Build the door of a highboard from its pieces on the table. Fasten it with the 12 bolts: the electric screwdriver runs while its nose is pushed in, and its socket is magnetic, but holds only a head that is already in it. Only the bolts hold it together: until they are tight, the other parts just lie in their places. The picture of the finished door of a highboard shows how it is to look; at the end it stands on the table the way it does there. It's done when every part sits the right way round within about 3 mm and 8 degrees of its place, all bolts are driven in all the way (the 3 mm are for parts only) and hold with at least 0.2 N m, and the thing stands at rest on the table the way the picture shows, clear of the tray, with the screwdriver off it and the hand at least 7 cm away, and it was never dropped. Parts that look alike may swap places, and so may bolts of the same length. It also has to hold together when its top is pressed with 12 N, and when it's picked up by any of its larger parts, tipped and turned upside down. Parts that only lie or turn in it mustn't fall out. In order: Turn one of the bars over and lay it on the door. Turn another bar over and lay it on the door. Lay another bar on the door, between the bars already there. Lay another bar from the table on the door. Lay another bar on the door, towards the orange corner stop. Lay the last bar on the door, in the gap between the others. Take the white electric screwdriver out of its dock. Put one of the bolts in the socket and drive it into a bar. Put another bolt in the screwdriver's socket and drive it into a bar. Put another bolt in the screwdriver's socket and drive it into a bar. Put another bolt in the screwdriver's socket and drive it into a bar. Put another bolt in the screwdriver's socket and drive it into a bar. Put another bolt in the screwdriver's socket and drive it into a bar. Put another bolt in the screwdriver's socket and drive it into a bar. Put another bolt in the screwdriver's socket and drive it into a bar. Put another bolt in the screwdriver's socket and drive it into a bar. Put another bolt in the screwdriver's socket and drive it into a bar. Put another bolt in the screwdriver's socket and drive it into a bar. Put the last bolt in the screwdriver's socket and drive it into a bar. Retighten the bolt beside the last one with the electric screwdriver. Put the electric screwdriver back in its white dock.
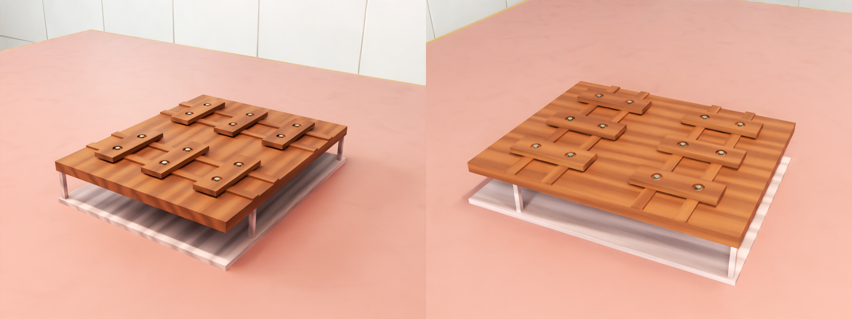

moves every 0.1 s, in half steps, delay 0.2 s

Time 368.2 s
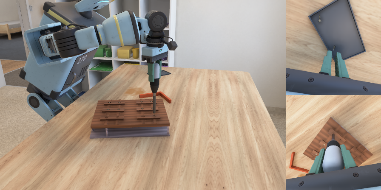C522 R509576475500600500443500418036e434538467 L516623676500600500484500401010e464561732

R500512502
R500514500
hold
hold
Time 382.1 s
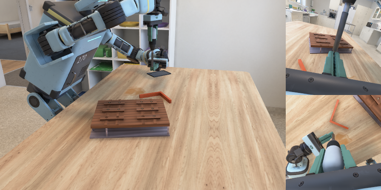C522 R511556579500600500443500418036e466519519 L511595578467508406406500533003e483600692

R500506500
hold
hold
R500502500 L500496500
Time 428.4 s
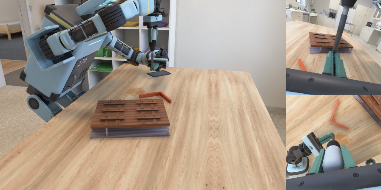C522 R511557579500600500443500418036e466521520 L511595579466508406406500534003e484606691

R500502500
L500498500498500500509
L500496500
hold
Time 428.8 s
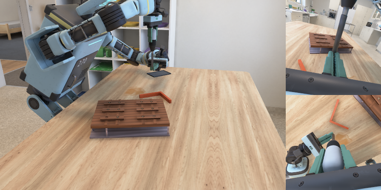C522 R511557579500600500443500418036e466521520 L511595578466508406406500534003e484606690

hold
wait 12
R500502502
R500498502 L498498500500500500514
hold
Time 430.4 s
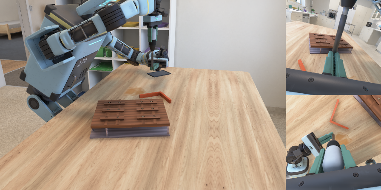C522 R511557579500600500443499418036e466521520 L511594578466508406406500534003e484606690

R500500500 L500500500
hold
R498494500
R498488500 L503502510
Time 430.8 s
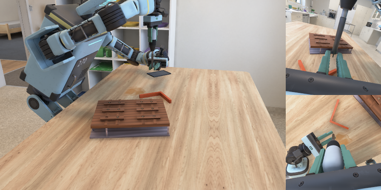C522 R511557579500600500443500418036e466521520 L511594578466508406406500534017e484606690

R498478496 L506500521
R492482483 L511498533504500500500
R483492468 L514494541508500497540
R472504443 L513486553523500492540
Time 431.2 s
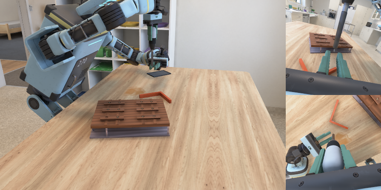C522 R510554578500600500443500418036e465520519 L512594583466509406406500534017e483605693

R464510423e470504419 L513480569541500486536
R459512414 L516476583552500481500
R457512410 L517472591558500478500
R457512410 L520468596560500478500
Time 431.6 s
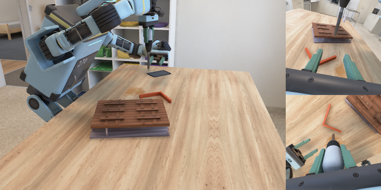C522 R503556562500600500443500418036e459522502 L516590598469537412406500533060e486591704

R456514408e447516417 L520470600562502480500
R454514408 L521470602562502478500
R454514406 L521468602562500478500
R456514408 L519466603562500478500
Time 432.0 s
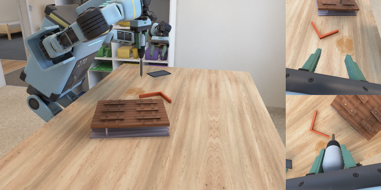C522 R494560542500600500443500418036e448526483 L520583620478576439406500534060e489572710

R456512408e429524437 L521464604562502478500e508432499
R456512408 L520466596558502480500e502428504
R456512408 L517468587553500483500e496432504
R454512408 L513474565539500488500e494450503
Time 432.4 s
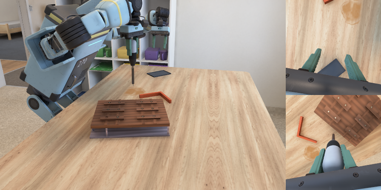C522 R484563521500600500443500418036e433532469 L524576642493598479406500533060e490557711

R454512408e419532458 L508482541525502491500
R456516408 L504496520514502497500e500486500
R458514408
R459510410
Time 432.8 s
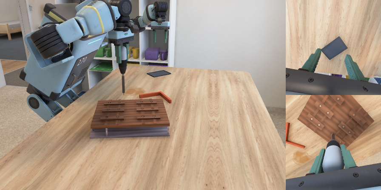C522 R474567500499600500443500418036e415539459 L526572652499600500406499533060e489550712

R457518410 L500502500
R459520418
R464522427
R474520446
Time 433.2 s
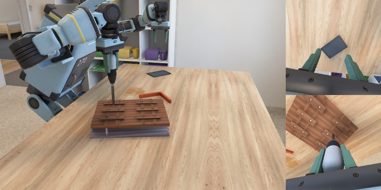C522 R465571481500600500443500418036e399545455 L526571652500600500406499534060e489549712

R485516469
R495508486
hold
R500498500
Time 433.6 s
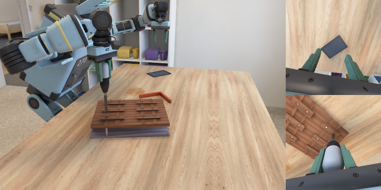C522 R461575473499600500443500418036e392548454 L526571652500600500406499534060e489549712

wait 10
R500502500
R500508502
R498510502
R498510500
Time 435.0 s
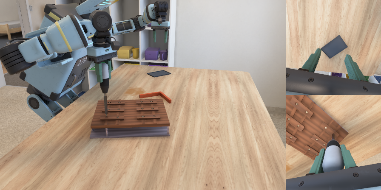C522 R461575473500600500443500418036e392548454 L526571652500600500406499534060e489549712

R500510500
R500514500
hold
hold
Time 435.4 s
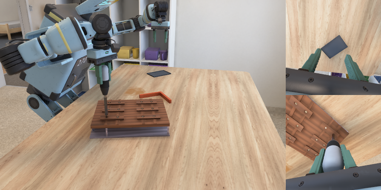C522 R461577473500600500443500418036e391549454 L526571653500600500406499534060e489549712

hold
hold
hold
hold
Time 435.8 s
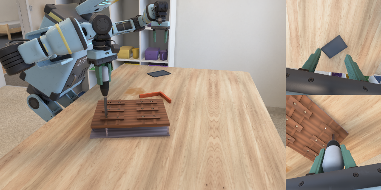C522 R461578473500600499443499418036e391549454 L526571653500600500406499534060e489549712

hold
R500502502
R500506502
R500508502
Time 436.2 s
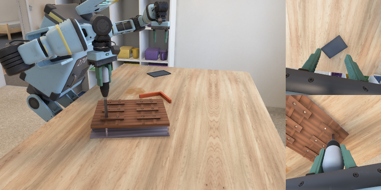C522 R461579473500600499443499418036e391549454 L526571652500600500406499534060e489549712

R500508500
R500508500
hold
R500508502
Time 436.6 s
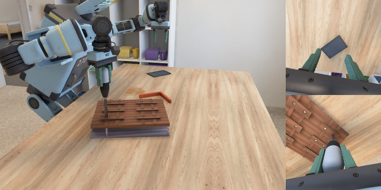C522 R461579473500600499443499418036e391549454 L526571653500600500406499534060e489549712

hold
hold
hold
Re502516500
